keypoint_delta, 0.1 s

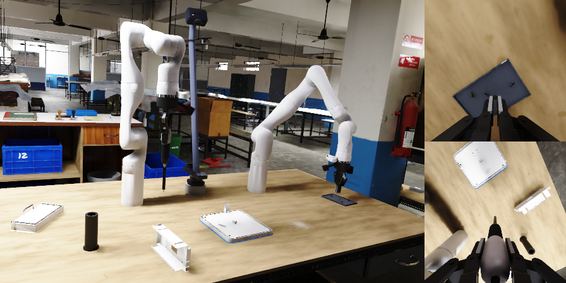R -146 207 1184, 1 100 1, -4 1 -100, 34. L 686 488 1682, -1 100 0, 1 0 100, 5. Camera 551, 1 18 98, 100 -8 0

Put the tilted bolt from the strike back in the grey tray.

R500499500499500466501500534 L512514512502499497501499506
